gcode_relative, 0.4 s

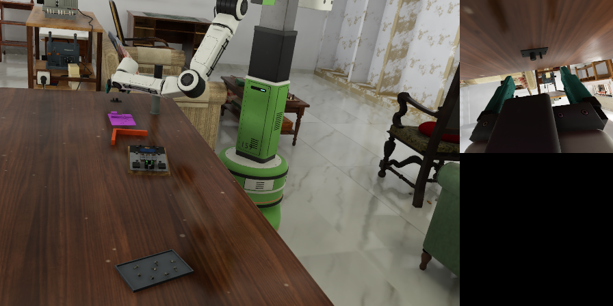R 477 -492 63, -39 -66 -64, 86 -50 0, 88. Base. Camera 1956 1092 629, -79 -49 -36, -56 82 13

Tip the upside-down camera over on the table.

G91 G1 X-0.5 Y-3.1 Z-8.8 A-3.7 B2.2 C-3.1 S69.9
